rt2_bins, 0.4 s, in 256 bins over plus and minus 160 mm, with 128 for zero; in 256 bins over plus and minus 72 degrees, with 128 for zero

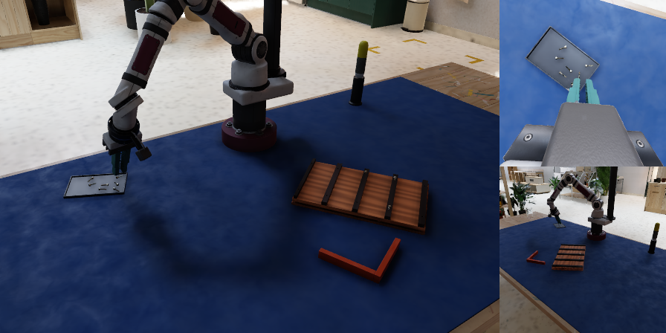R 62 -421 58, -43 -6 -90, -16 99 1, 10. Camera 1036 -634 653, -72 45 -53, 52 85 1

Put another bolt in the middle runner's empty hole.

0 121 121 117 128 131 124 223
